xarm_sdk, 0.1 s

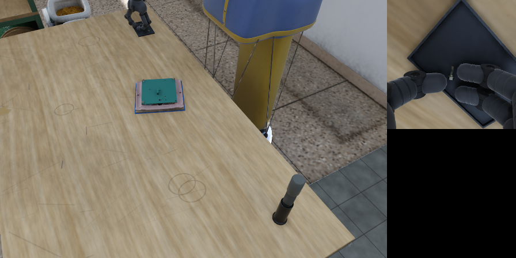R 409 -474 767, 7 -10 -99, -59 80 -12, 10, tips 0 -17 159, 15 16 160, -15 15 160. Base. Camera 895 1080 1696, -32 -58 -75, -88 48 1
arm.set_servo_cartesian([408.9, -474.3, 767.1, -173.0, 0.0, -143.3])
arm.set_gripper_position(58)
arm.move_thumb(0.0, -17.3, 158.7)
arm.move_index(15.2, 15.7, 159.7)
arm.move_middle(-15.2, 15.4, 159.9)
base.move(0.0, 0.0, 0.0)

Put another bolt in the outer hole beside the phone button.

arm.set_servo_cartesian([407.9, -474.4, 766.6, -173.0, 0.0, -143.3])
arm.set_gripper_position(6)
arm.move_thumb(0.0, -12.4, 158.7)
arm.move_index(15.2, 11.7, 159.7)
arm.move_middle(-15.2, 10.4, 159.9)
